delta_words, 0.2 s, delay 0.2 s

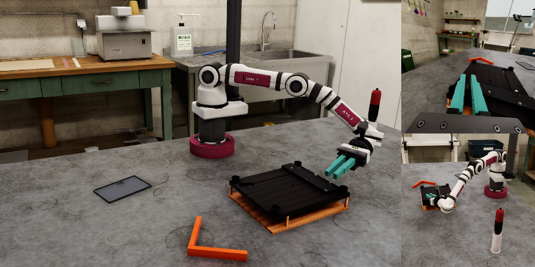R 360 443 904, -71 17 -68, -69 0 72, 12. Camera 537, 0 34 94, 100 0 0

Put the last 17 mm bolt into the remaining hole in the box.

R left 4 near 2 cw 1 open 5
